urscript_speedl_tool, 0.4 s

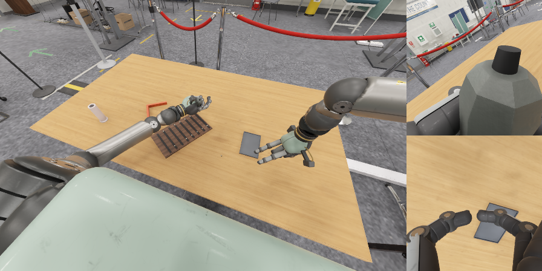R 320 507 248, -1 100 -3, -100 -1 -7, 6, tips 0 -12 129, 23 103 129, 0 11 130, -23 103 129. L 25 471 570, 81 -1 58, 50 52 -69, 0, tips 0 4 140, 23 33 49, 0 18 74, -23 33 49. Base. Head 20 55. Camera 637, 0 82 57, 100 0 0

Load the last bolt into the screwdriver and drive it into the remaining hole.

speedl(in_tool([-0.075, 0.202, 0.045, -0.01, 0.09, -0.29]), a=5) # right
rq_move(244) # right
set_thumb([0.000, 0.000, 0.000]) # right
set_index([0.000, 0.000, 0.000]) # right
set_middle([0.000, 0.000, 0.000]) # right
set_ring([0.000, 0.000, 0.000]) # right
speedl(in_tool([0.006, -0.189, 0.079, -0.10, -0.18, -1.07]), a=5) # left
rq_move(255) # left
set_thumb([0.000, 0.000, 0.000]) # left
set_index([0.000, 0.000, 0.000]) # left
set_middle([0.000, 0.000, 0.000]) # left
set_ring([0.000, 0.000, 0.000]) # left
set_base([0.000, 0.000, 0.000])
set_head([0.00, 0.00])
